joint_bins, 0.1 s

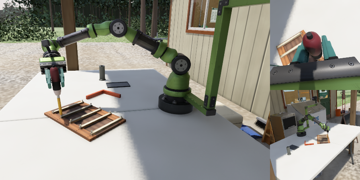R joints 15 57 7 53 6 119 22, 526 55 165, -17 82 -54, 98 20 -1, 35. Camera 393 787 382, -22 -92 -33, -97 22 2

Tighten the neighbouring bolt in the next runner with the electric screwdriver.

128 128 128 129 128 127 128 68
